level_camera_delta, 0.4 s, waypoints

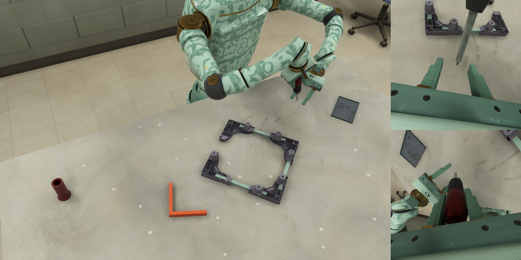R 392 837 983, 26 91 33, -82 39 -42, 32. L 445 986 1042, -52 61 -60, -76 0 65, 46. Base. Camera 1086, 0 75 66, 100 0 0

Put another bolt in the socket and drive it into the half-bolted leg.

R499498499500500500468 L500499502500500500500 B500500500
